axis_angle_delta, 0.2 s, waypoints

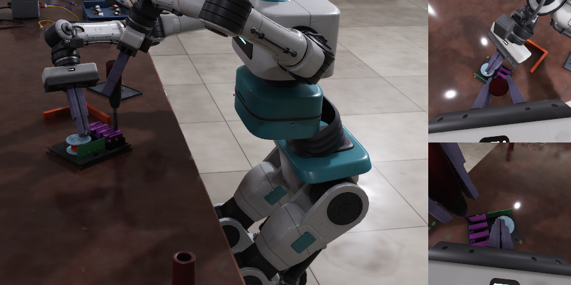R 552 97 61, -17 65 -74, 97 26 0, 2. L 486 70 162, 41 -10 -91, -25 -97 0, 37. Base. Camera 589 1675 758, -20 -88 -42, -98 21 4

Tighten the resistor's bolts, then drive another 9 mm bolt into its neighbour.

right position: 0.0 0.0 -0.5; rotation: -0.97 0.22 0.01 0.5; gripper: 0.0
left position: 0.0 0.0 -0.2; rotation: -0.58 0.79 -0.22 0.3; gripper: 2.6
